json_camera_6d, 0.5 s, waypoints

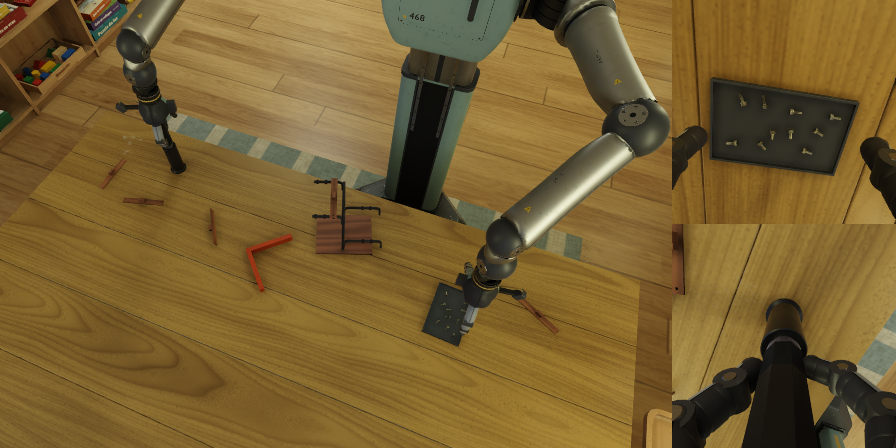R -492 -250 1344, -5 54 84, -14 -84 53, 22, tips 0 -21 144, 23 85 142, 0 18 145, -23 88 140. L 320 198 1129, 0 53 85, -33 80 -51, 105, tips 0 63 145, 23 -103 129, 0 -60 147, -23 -103 129. Base. Camera 1143, 0 -53 -85
{"right": {"position": [-0.492, -0.250, 1.344], "rotation": [-0.989, 0.092, -0.112, -0.138, -0.837, 0.529], "gripper": 0.022, "thumb": [0.000, -0.021, 0.144], "index": [0.023, 0.085, 0.142], "middle": [0.000, 0.018, 0.145], "ring": [-0.023, 0.088, 0.140]}, "left": {"position": [0.320, 0.198, 1.129], "rotation": [0.945, 0.278, -0.172, -0.327, 0.799, -0.505], "gripper": 0.105, "thumb": [0.000, 0.063, 0.145], "index": [0.023, -0.103, 0.129], "middle": [0.000, -0.060, 0.147], "ring": [-0.023, -0.103, 0.129]}, "base": [0.000, 0.000, 0.000]}

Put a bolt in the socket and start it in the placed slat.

{"right": {"position": [-0.492, -0.248, 1.349], "rotation": [-0.989, 0.094, -0.111, -0.138, -0.839, 0.526], "gripper": 0.007, "thumb": [0.000, -0.001, 0.136], "index": [0.023, 0.081, 0.144], "middle": [0.000, -0.012, 0.130], "ring": [-0.023, 0.080, 0.145]}, "left": {"position": [0.319, 0.198, 1.129], "rotation": [0.945, 0.277, -0.172, -0.327, 0.799, -0.505], "gripper": 0.105, "thumb": [0.000, 0.063, 0.145], "index": [0.023, -0.103, 0.129], "middle": [0.000, -0.060, 0.147], "ring": [-0.023, -0.103, 0.129]}, "base": [0.000, 0.000, 0.000]}
